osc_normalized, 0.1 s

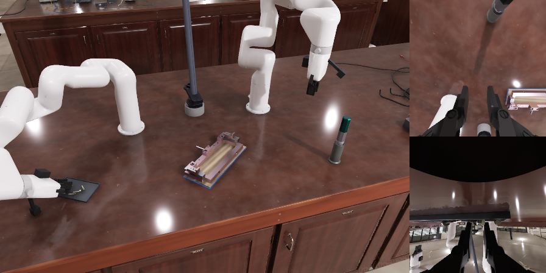R 419 -606 36, -53 60 -60, -75 -66 1, 19. L 390 395 270, 0 0 -100, 65 -76 0, 30. Camera 1365 -339 839, -78 23 -58, 28 96 0

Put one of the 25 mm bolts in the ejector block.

[0.002, -0.001, -0.010, 0.000, 0.000, 0.000, 0.57, 0.000, 0.000, 0.000, 0.000, 0.000, 0.000, 0.32]
